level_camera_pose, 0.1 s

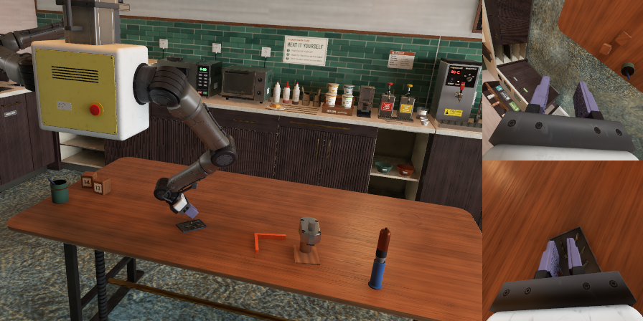R -162 809 1605, 69 69 21, 30 -1 -95, 18. L -713 218 1918, -1 82 58, 1 58 -82, 43. Base. Camera 867, 2 33 94, 100 -6 0
R459702651569569521530499405018 L322555729499582558501558418043 B500500500

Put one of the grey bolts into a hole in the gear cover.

R460705651569569521529499404018
